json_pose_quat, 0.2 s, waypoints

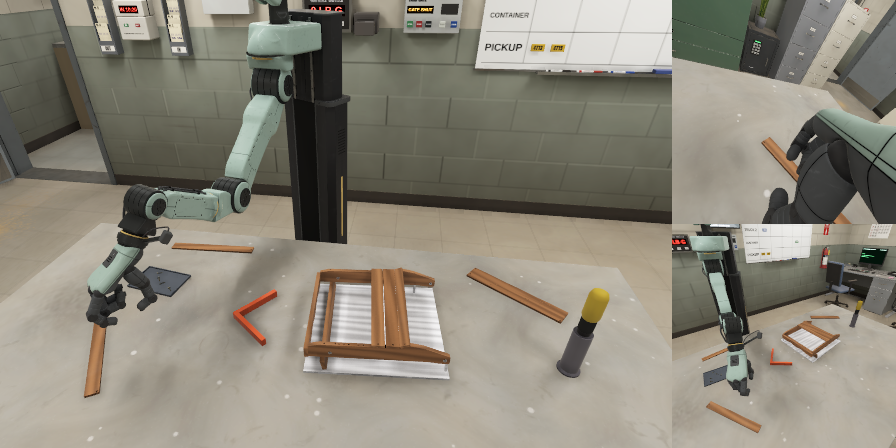R 802 271 109, 1 18 -98, 100 -9 -1, 26, tips 22 25 128, 22 88 130, 8 52 90, -14 49 80. Base. Camera 1011 1070 768, -64 -55 -53, -65 76 -1
{"arm": {"position": [0.802, 0.271, 0.109], "rotation": [0.065, -0.737, -0.670, -0.065], "gripper": 0.026, "thumb": [0.022, 0.025, 0.128], "index": [0.022, 0.088, 0.130], "middle": [0.008, 0.052, 0.090], "ring": [-0.014, 0.049, 0.080]}, "base": [0.000, 0.000, 0.000]}

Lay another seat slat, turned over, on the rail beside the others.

{"arm": {"position": [0.838, 0.241, 0.091], "rotation": [0.058, -0.797, -0.599, -0.055], "thumb": [0.022, 0.025, 0.129], "middle": [0.008, 0.052, 0.089], "ring": [-0.014, 0.048, 0.079]}}
